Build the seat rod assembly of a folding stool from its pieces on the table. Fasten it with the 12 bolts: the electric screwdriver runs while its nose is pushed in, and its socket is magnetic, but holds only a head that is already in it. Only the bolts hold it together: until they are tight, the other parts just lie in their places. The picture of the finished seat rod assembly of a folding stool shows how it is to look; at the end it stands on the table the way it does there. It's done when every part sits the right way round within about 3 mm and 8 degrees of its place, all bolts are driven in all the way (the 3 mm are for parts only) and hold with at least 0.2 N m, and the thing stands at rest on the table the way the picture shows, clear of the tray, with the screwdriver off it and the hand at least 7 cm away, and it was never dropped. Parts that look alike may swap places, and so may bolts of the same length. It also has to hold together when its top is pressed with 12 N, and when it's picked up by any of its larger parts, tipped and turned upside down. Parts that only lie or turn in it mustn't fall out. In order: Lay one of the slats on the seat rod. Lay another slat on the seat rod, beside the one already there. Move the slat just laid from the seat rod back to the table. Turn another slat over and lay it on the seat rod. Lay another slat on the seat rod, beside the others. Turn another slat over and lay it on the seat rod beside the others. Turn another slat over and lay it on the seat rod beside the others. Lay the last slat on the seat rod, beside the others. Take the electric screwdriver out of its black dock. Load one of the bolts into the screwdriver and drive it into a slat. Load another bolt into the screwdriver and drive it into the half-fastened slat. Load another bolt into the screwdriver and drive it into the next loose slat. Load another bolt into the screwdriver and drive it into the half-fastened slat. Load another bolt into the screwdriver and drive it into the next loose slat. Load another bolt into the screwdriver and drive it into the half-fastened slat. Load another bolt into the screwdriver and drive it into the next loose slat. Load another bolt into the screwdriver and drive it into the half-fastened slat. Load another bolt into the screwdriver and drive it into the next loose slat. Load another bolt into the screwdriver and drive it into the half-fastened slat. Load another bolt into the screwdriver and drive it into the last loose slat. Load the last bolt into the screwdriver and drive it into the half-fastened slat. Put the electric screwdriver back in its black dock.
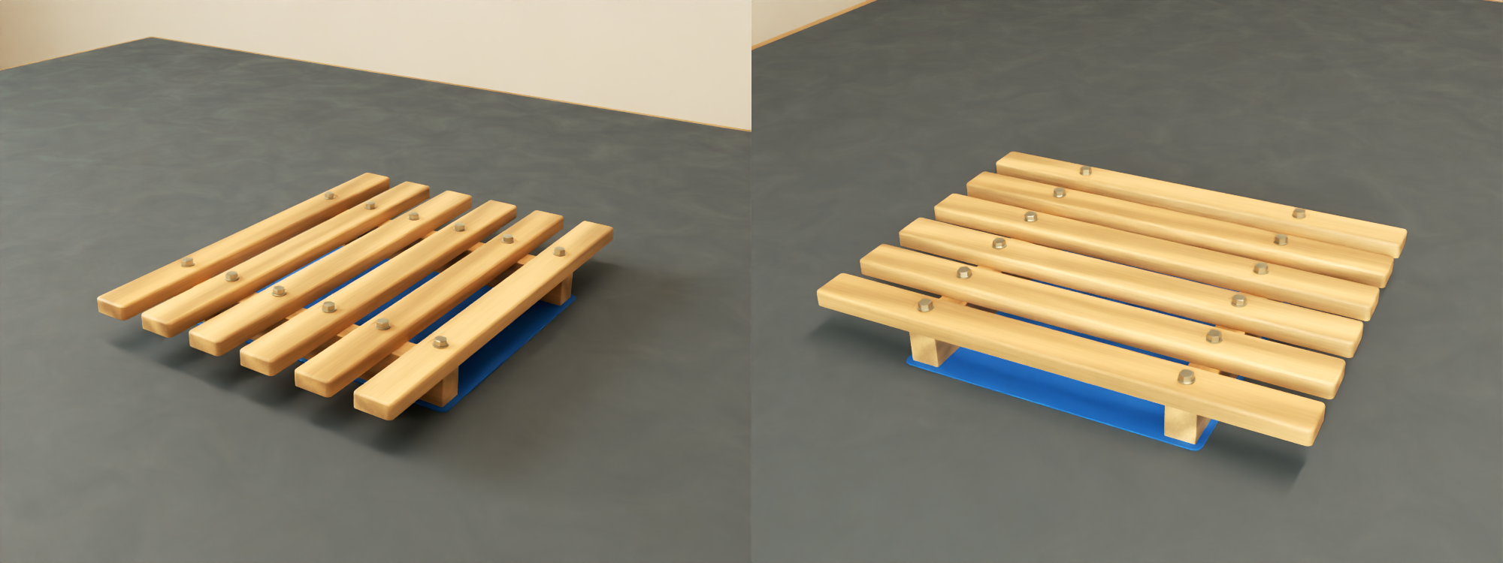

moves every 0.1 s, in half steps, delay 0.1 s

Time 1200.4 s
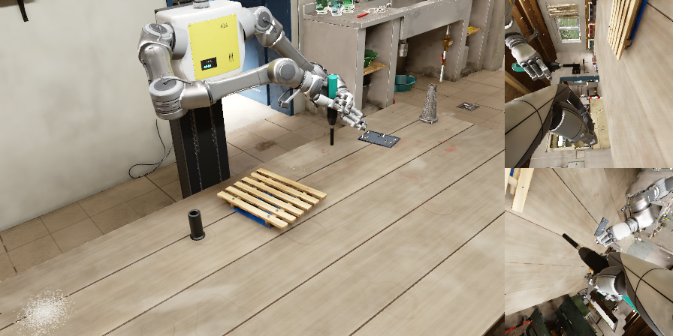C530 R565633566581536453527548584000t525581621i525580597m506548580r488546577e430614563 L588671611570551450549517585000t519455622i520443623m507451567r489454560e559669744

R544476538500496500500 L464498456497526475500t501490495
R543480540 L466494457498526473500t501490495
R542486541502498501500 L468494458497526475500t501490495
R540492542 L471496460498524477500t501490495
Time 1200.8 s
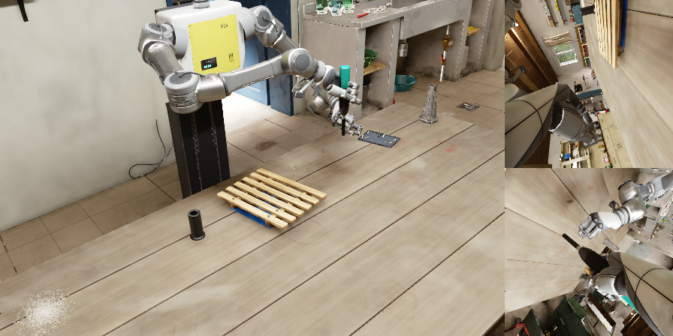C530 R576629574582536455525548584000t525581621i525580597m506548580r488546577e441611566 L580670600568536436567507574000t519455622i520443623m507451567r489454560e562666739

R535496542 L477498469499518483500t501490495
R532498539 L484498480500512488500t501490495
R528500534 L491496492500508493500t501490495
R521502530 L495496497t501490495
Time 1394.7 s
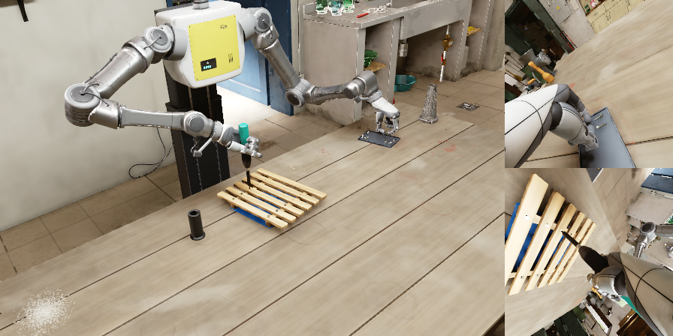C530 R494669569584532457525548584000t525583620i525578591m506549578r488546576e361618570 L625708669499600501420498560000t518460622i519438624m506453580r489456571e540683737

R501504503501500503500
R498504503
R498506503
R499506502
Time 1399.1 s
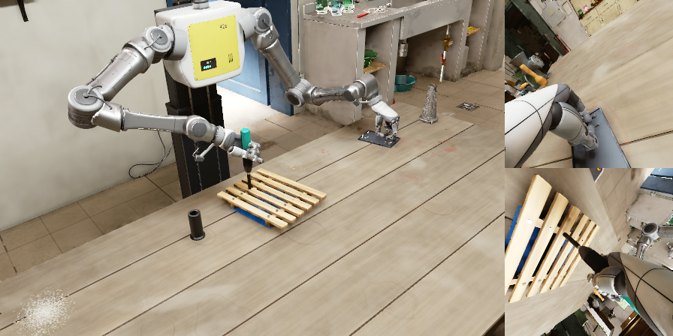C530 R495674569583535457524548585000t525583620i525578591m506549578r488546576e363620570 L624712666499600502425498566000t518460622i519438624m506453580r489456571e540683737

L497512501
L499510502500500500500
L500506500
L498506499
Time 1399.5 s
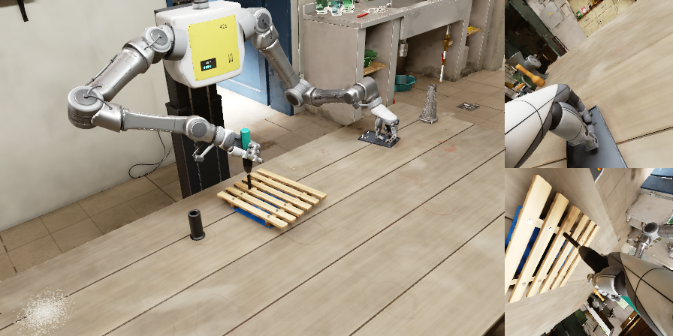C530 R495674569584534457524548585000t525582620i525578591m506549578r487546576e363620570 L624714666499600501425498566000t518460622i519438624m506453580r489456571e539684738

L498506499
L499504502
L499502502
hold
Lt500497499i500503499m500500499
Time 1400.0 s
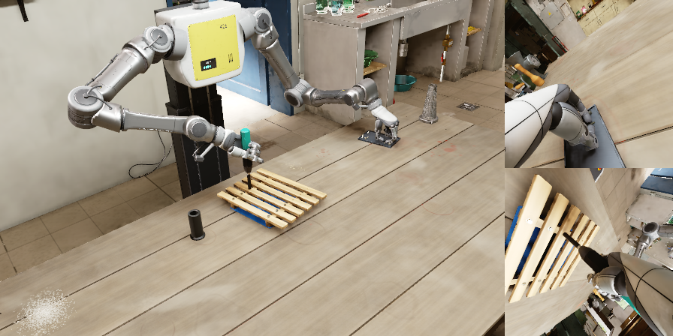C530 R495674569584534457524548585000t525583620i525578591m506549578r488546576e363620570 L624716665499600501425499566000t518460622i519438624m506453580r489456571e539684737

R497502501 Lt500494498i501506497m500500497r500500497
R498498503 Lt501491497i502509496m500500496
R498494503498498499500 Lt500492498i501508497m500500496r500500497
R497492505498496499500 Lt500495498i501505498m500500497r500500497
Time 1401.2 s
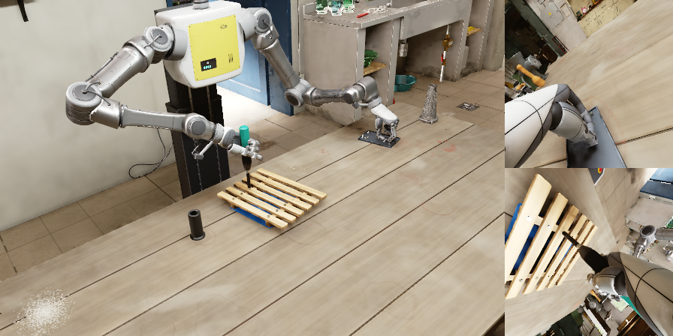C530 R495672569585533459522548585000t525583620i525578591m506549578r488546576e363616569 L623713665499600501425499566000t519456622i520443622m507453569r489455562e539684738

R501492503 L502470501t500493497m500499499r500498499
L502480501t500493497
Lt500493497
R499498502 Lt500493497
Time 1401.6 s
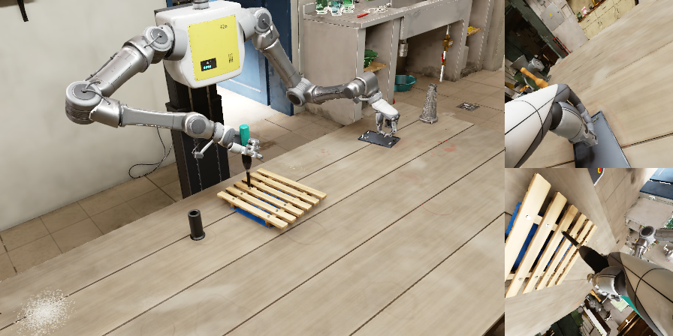C530 R495671569585533459522548585000t525583620i525578591m506549578r488546576e363615569 L624708665499600501425499566000t519456622i520443622m507452568r489453560e541683737

Lt500493497
Lt500493497
Lt500493497
Lt500493497
Lt500493497
Lt500493497
Lt500493497
Lt500493497
Lt500493497
Lt500493497
Lt500493497
Lt500493497
Lt500493497
Lt500493497
Lt500493497
Lt500493497
Lt500493497
Lt500493497
Lt500493497
Lt500493497
Lt500493497
Lt500493497
Lt500493497
Lt500493497
Lt500493497
Lt500493497
Lt500493497
Lt500493497
Lt500493497
Lt500492497
Lt500492497
Lt500493497
Lt500493497
Lt500493497
Lt500493497
Lt500493497
Lt500493497
Lt500493497
Lt500493497
Lt500493497
Lt500493497
Lt500493497
Lt500493497
Lt500493497
Lt500493496
Lt500493496
Lt500493497
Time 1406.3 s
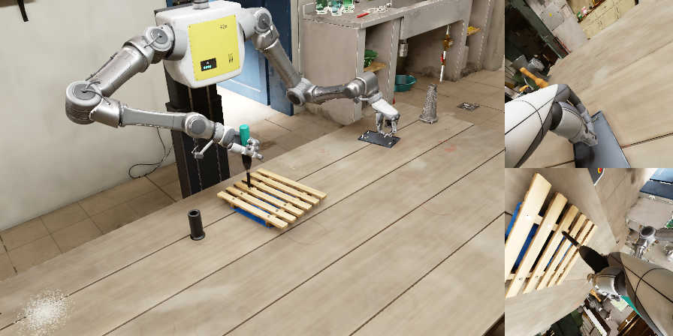C530 R495671569585533459522549585000t525583620i525578591m506549578r488546576e363615569 L624708665499600501425499566000t519456622i520443622m507452568r489453560e541683737

Lt500492497
Lt500492497i501506497
Lt500492496
Lt500493496
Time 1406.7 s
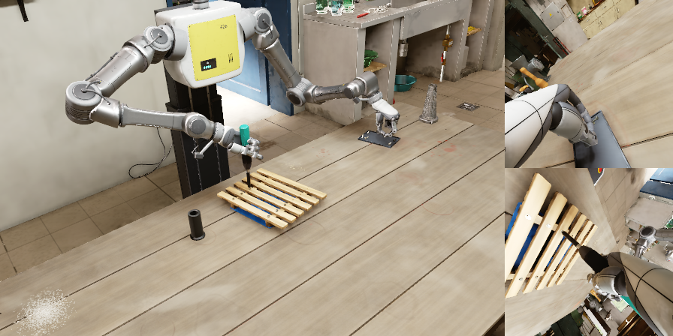C530 R495671569585533459522548585000t525583620i525578591m506549578r488546576e363615569 L624708665499600501425499566000t519455622i520443623m507452568r489453560e541683737

Lt500493496
Lt500492497
Lt500492497
Lt500492496
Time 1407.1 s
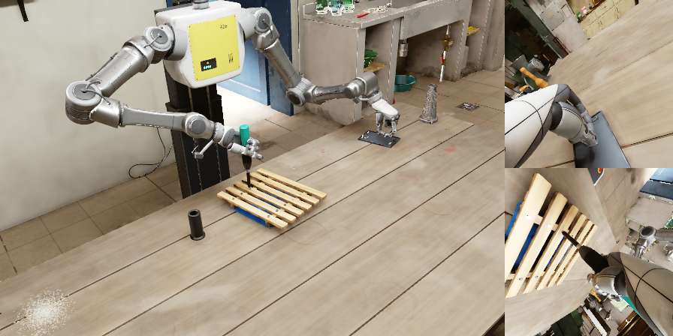C530 R495671569585533459522548585000t525583620i525578591m506549578r488546576e363615569 L624708665499600501425499566000t519456622i520443622m507452568r489453560e541683737

Lt500493496
Lt500493496
Lt500492497
Lt500492496
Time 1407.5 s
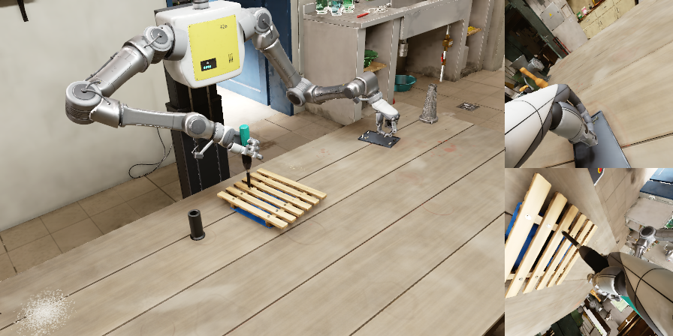C530 R495671569585533459522549585000t525583620i525578591m506549578r488546576e363615569 L624708665499600501425499566000t519456622i520443622m507452568r489453560e541683737

Lt500492496
Lt500492496
Lt500492496
Lt500492496
Lt500492496
Lt500492496
Lt500492496
Lt500492496
Lt500492496
Lt500492496
Lt500492496
Lt500492496
Lt500492496
Lt500492496
Lt500492496
Lt500492496
Lt500492496
Lt500492496
Lt500492496
Lt500492496
Lt500492496
Lt500492496
Lt500492496
Lt500492496
R498492503 L499486502t500492496
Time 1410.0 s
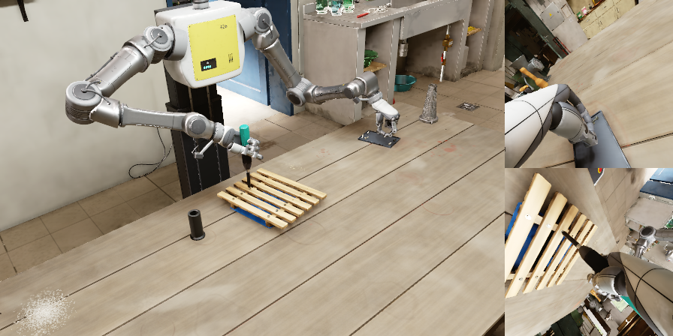C530 R495671569585533459522549585000t525583620i525578591m506549578r488546576e363615569 L624708665499600501425499566000t519456622i520443622m507452568r489453560e541683737

R499484502e500498500 L499470502t500492496
R501472503 L490460489500508493500t500492496
R504464505 L478460474501518484500t500492496
R517460504 L469468466500522478500t500492496
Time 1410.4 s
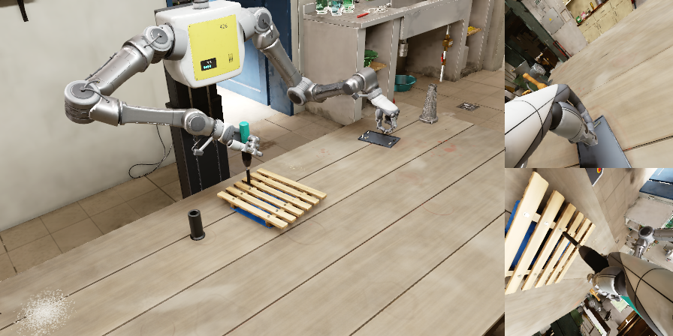C530 R495667569585533459522549585000t525583620i525578591m506549578r488546576e362615569 L623702663503600501428501569000t519456622i520443622m507452568r489453560e542682738

R533460504 L467476462499524476500t500492496
R546464506 L468482461499526476500t500492496
R552468505502502501500 L467482462499526476500t500492496
R554470504 L466482461499526476500t500492496
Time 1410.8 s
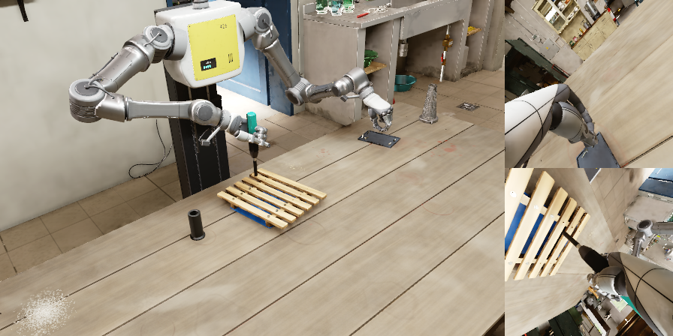C530 R503660569585533459522548585000t525583620i525578591m506549578r488546576e368613566 L617697654521598499443513581000t519456622i520443622m507452568r489453560e540683739

R552470505500502500500 L466482461499526476500t500492496
R553472503 L467482462497526475500t500492496
R554470504 L467484462497526475500t500492496
R556470505 L468484461499526476500t500492496
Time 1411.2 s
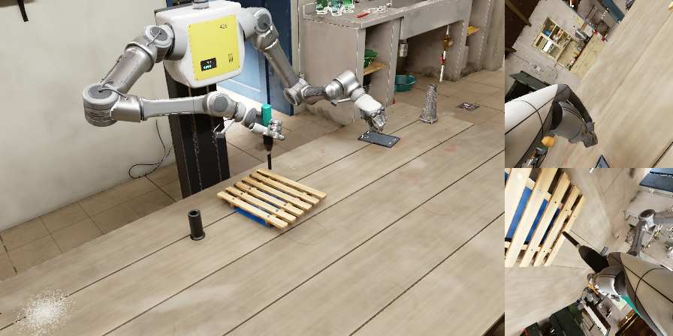C530 R515654569585533458523548584000t525583620i525578591m506549578r488546576e379615563 L610692645539592493464522590000t519456622i520443622m507452568r489453560e538683741

R556472505 L468482461499526476500t500492496
R556472505502502501500 L467482462498526477500t500492496
R556470505 L469482463499526476500t500492496
R553470506 L470482462497526475500t500492496
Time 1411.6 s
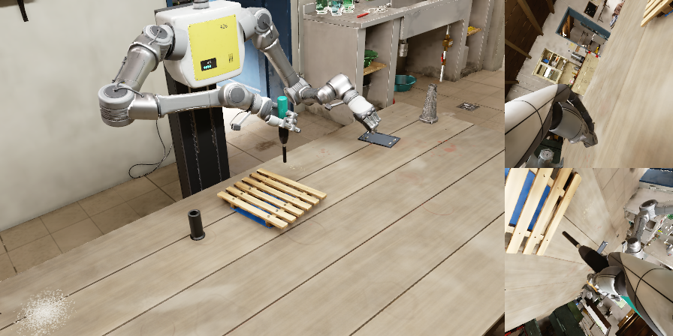C530 R526649570584533458523548584000t525583620i525578591m506549578r488546576e391615560 L605689636551585485483526595000t519456622i520443622m507452568r489453560e539683742

R552472507500502500500 L470482462497526475500t500492496
R553472506 L470482462499526476500t500492496
R554470504 L467482462499526476500t500492496
R554472504 L469484463499526476500t500492496
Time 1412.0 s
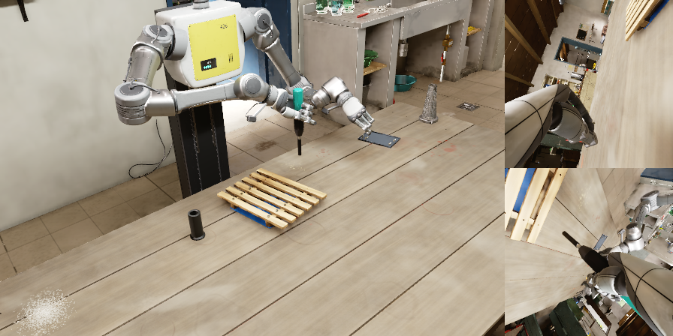C530 R540643570584533457525548584000t525583620i525578591m506549578r488546576e404615559 L598683625564572473510527596000t519456622i520443622m507452568r489453560e541682743

R554470504 L471484464499526476500t500492496
R554468504502502501500 L471484464499526476500t500492496
R553468506 L470482462498526477500t500492496
R553468506 L472484463499526476500t500492496
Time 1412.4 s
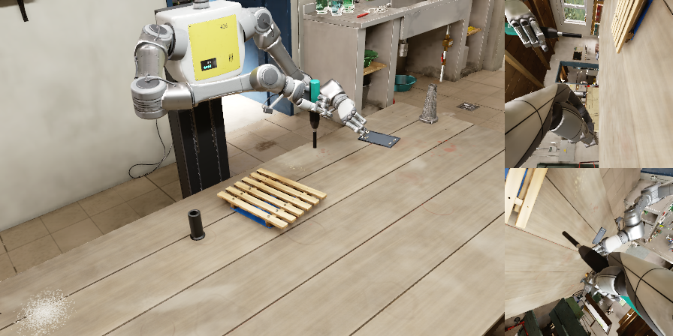C530 R553637571584533456525548584000t525583620i525578591m506549578r488546576e417611559 L591680616570559460533523591000t519456622i520443622m507452568r489453560e545680742

R553472506 L471484464499526476500t500492496
R553472506500502500500 L471482464499526476500t500492496
R554472509 L472482463499526476500t500492496
R553476513 L473482461499526476500t500492496
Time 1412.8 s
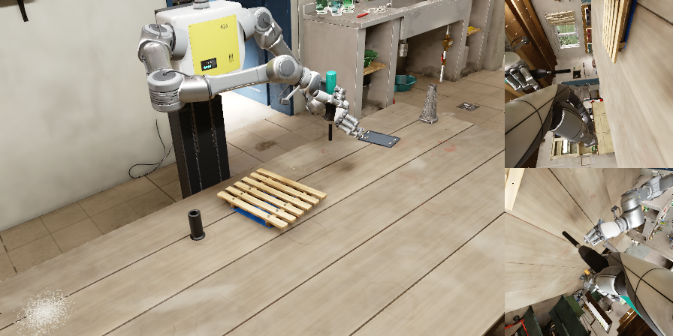C530 R564632571583533456526548584000t525583620i525578591m506549578r488546576e429607561 L585676608571548448551517584000t519456622i520443622m507452568r489453560e552676740

R552482519 L475482460499528476500t500492496
R548488529 L476482463500526478500t500492496
R544492535 L476484468500524478500t500492496
R537496538 L478486474499518483500t500492496
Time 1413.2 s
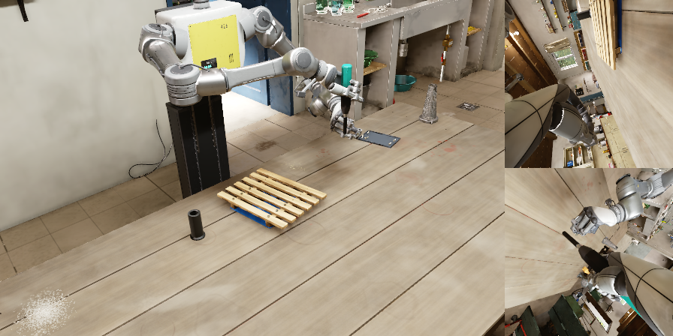C530 R578629576583533455526548584000t525583620i525578591m506549578r488546576e441605565 L579672598567533433570504572000t519456622i520443622m507452568r489453560e560669736

R533498538 L483490482500514488500t500492496
R528500534 L489494491500508493500t500492496
R524502530 L495496497t500492496
R513506520 Lt500492496
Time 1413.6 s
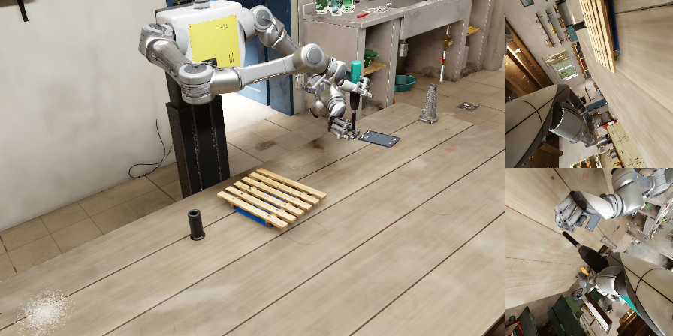C530 R586629583583533455526548584000t525583620i525578591m506549578r488546576e451606569 L576670594563528428576498565000t519456622i520443622m507452568r489453560e565665734

R502508508 Lt500492496
R494506501 Lt500492496
R494502501 Lt500492496
Lt500492496
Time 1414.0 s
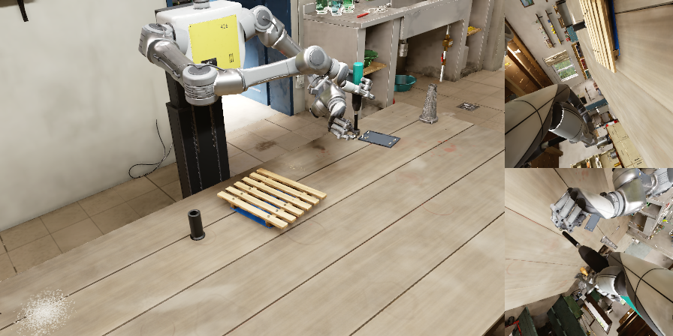C530 R587631585583532455526548584000t525583620i525578591m506549578r488546576e453608571 L576670594563528428576499565000t519456622i520443622m507452568r489453560e565665734

R496496502 Lt500492496
Lt500492496
Lt500492496
Lt500492496
Lt500492496
Lt500492496
Lt500492496
Lt500492496
Lt500492496
Lt500492496
Lt500492496
Lt500492496
Lt500492496
Lt500492496
Lt500492496
Lt500492496
Lt500492496
Lt500492496
Lt500492496
Lt500492496
Lt500492496
Lt500492496
Lt500492496
Lt500492496
Lt500492496
Lt500492496
Lt500492496
Lt500492496
Lt500492496
Lt500492496
Lt500492496
Lt500492496
Lt500492496
Lt500492496
Lt500492496
Lt500492496
Lt500492496
Lt500492496
Lt500492496
Lt500492496
Lt500492496
Lt500492496
Lt500492496
Lt500492496
Lt500492496
Lt500492496
Lt500492496
Lt500492496
Lt500492496
Lt500492496
Lt500492496
Lt500492496
Lt500492496
Lt500492496
Lt500492496
Lt500492496
Lt500492496
Lt500492496
Lt500492496
Lt500492496
Lt500492496
Lt500492496
Lt500492496
Lt500492496
Lt500492496
Lt500492496
Lt500492496
Lt500492496
Lt500492496
Lt500492496
Lt500492496
Lt500492496
Lt500492496
Lt500492496
Lt500492496
Lt500492496
Lt500492496
Lt500492496
Lt500492496
R494498501502502501500 Lt500492496
R493502500502504501500 Lt500492496
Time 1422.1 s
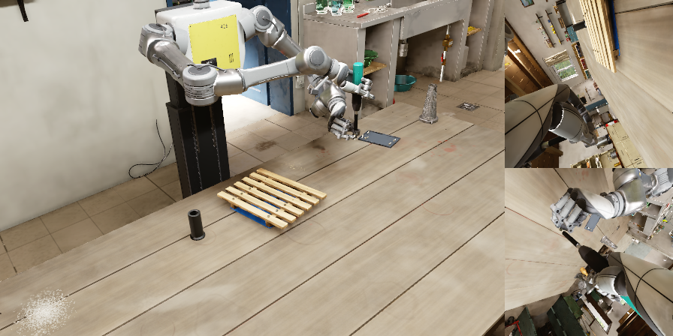C530 R587631585583532455526548584000t525583620i525578591m506549578r488546576e453608571 L576670594563528428576499565000t519456622i520443622m507452568r489453560e565665734

R492506497500504500500 Lt500492496
R492506497500504500500 Lt500492496
R494506498500504500500 L497496501t500492496
R494506498502504501500 Lt500492496
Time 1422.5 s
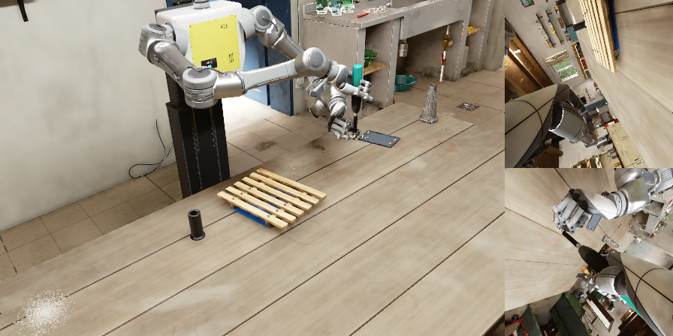C530 R587633584582532453529548583000t525583620i525578591m506549578r488546576e452610571 L576670594563528428576499565000t519456622i520443622m507452568r489453560e565665734

R494506498502504501500 Lt500492496
R494504501 Lt500492496
R496502502 Lt500492496
R499500502 Lt500492496
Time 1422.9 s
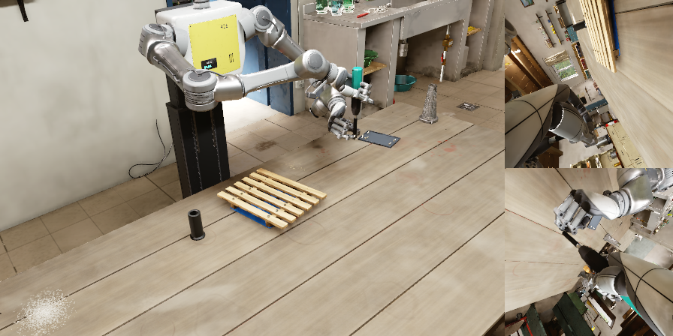C530 R586635584581533451531548582000t525583620i525578591m506549578r488546576e452612572 L576670594563528428576499565000t519456622i520443622m507452568r489453560e565665734

R501500503 Lt500492496
R501500506 Lt500492496
R497500508 Lt500492496
R495498508 Lt500492496
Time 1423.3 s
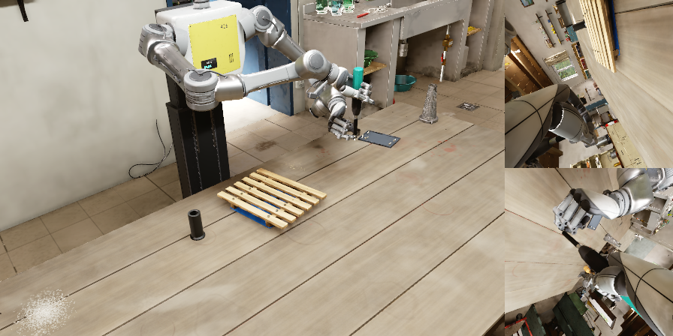C530 R587635584581533451530548582000t525583620i525578591m506549578r488546576e453612572 L576670594563528428576499565000t519456622i520443622m507452568r489453560e565665734

R492498505 Lt500492496
R491496503 Lt500492496
R490496501 Lt500492496
R491496499 Lt500492496
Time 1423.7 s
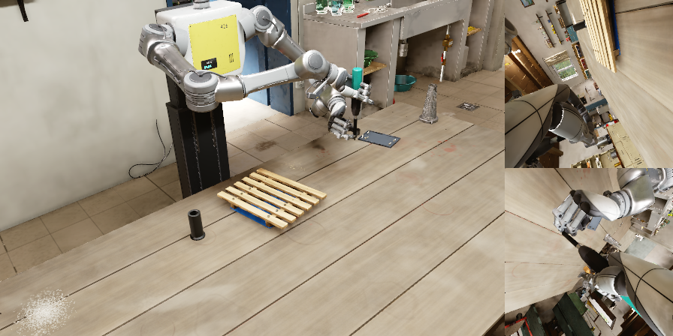C530 R586635585581533451531548582000t525583620i525578591m506549578r488546576e453613572 L576670594563528427576499565000t519456622i520443622m507452568r489453560e565665734

R495496497 Lt500492496
R495496497 Lt500492496
R497496498 Lt500492496
R500496500 Lt500492496
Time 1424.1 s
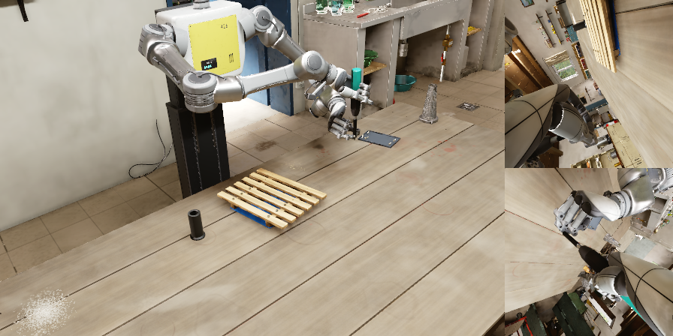C530 R586636584581532451531548582000t525583620i525578591m506549578r488546576e452614572 L576670594563528428576499565000t519456622i520443622m507452568r489453560e565665734

R502496501 Lt500492496
R500496504 Lt500492496
R497496505 Lt500492496
R494496506 Lt500492496i501506498
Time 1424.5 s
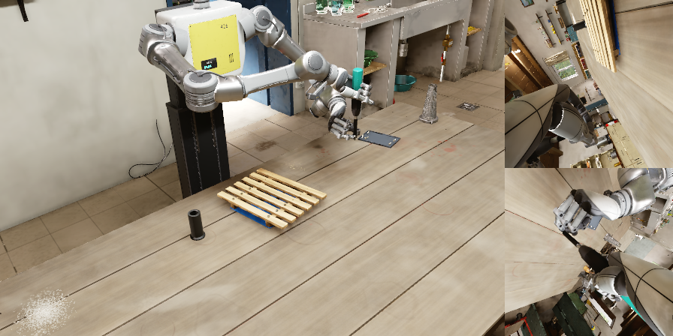C530 R587636584581532451531548582000t525583620i525578591m506549578r488546576e453613572 L576670594563528428576499565000t519456622i520443622m507452568r489453560e565665734

R492496505502498501500 Lt500492496
R493496503502494501500 Lt500492496
R496496502502490501500 Lt500492496
R501496503502488501500 Lt500491496
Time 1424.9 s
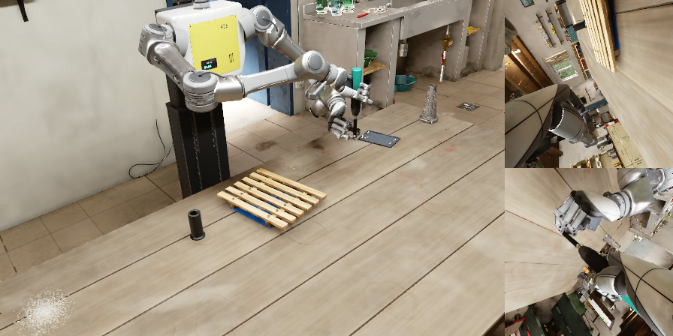C530 R586636585582532453529548583000t525583620i525578591m506549578r488546576e452613572 L576670594563528428576499565000t519456622i520443623m507452568r489453560e565665734

R501498503501486503500 Lt500491496
R502496504501486503500 Lt500491496
R499496502502494501500 Lt500492496
R493496500502508501500 Lt500492496
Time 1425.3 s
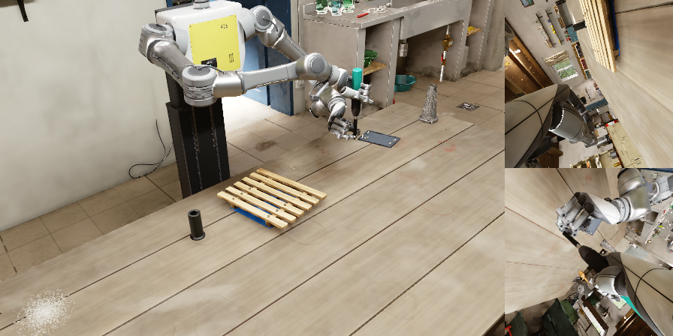C530 R588636586586532461521548585000t525583620i525578591m506549578r488546576e452608571 L576670594563528428576499565000t519456622i520443623m507452568r489453560e565665734

R489498498501520503500 Lt500491496
R488498497501526503500 Lt500491496
R486498496500528500500 Lt500491496
R486496496500526500500 Lt500492496
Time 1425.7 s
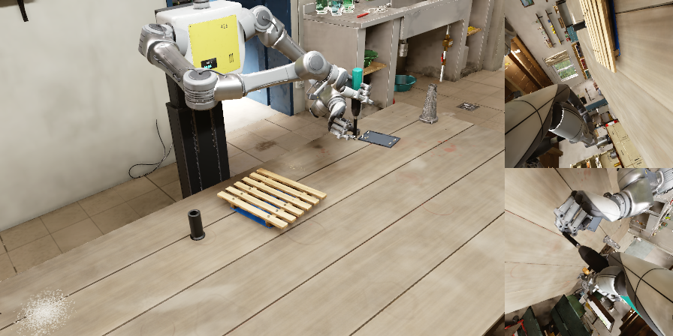C530 R586636584581533451530548582000t525583620i525578591m506549578r488546576e453612572 L576670594563528428576499565000t519456622i520443623m507452568r489453560e565665734

Lt500492496
R496496502502498501500 Lt500492495
R500496504502490501500 Lt500492495
Lt500492496
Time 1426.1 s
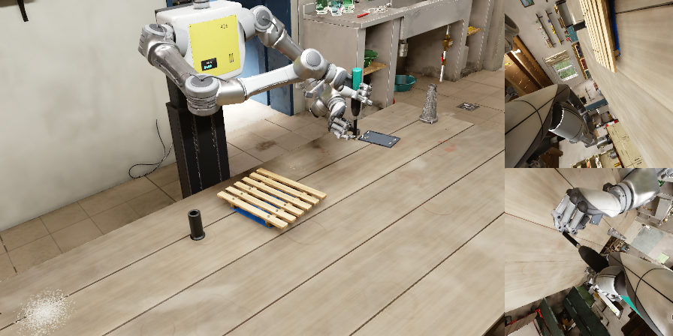C530 R585636583576533443538548579000t525583620i525578591m506549578r488546576e453616573 L576670594563528428576499565000t519456622i520443623m507452568r489453560e565665734

Lt500491496
Lt500491496
Lt500491496
Lt500491496
Lt500491496
Lt500491496
Lt500491496
Lt500491496
Lt500491495
Lt500492495
Lt500492496
Lt500491496
Lt500491496
Lt500491495
Lt500491495
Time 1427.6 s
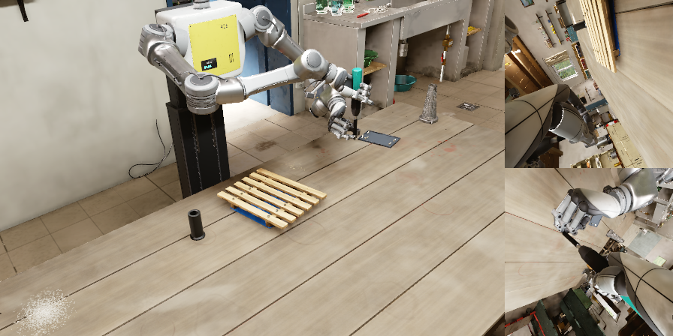C530 R586636584577533445536548580000t525583620i525578591m506549578r488546576e453615573 L576670594563528428576499565000t519456622i520443623m507452568r489453560e565665734

Lt500491495
Lt500491496
Lt500491496
Lt500491496
Lt500491495
Lt500491495
Lt500491495
Lt500491496
Lt500491496
Lt500491496
Lt500491495
Lt500491495
Lt500491495
Lt500491496
Lt500491496
Lt500491495
Lt500491495
Lt500491495
Lt500491496
Lt500491496
Lt500491495
Lt500491495
Lt500491495
Lt500491496
Lt500491496
Lt500491495
Lt500491495
Lt500491495
Lt500491496
Lt500491496
Lt500491495
Lt500491495
Lt500491495
Lt500491496
Lt500491496
Lt500491495
Lt500491495
